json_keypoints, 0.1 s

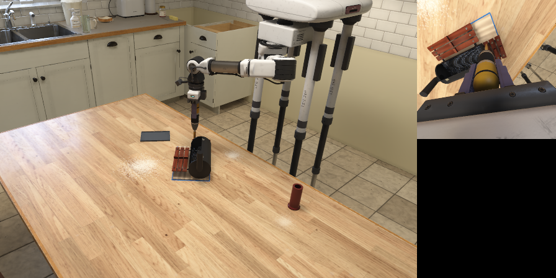R 647 -73 208, 0 0 -100, -82 -58 0, 36. Base. Camera 1571 998 891, -60 -63 -50, -74 67 4
{"arm": {"points": [647.2, -73.2, 328.4, 670.2, -57.2, 208.4, 624.7, -89.5, 208.4]}, "base": [0.0, 0.0, 0.000]}

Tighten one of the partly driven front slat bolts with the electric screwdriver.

{"arm": {"points": [647.6, -73.4, 325.5, 655.8, -67.9, 205.5, 639.4, -79.5, 205.6]}, "base": [0.0, 0.1, 0.000]}
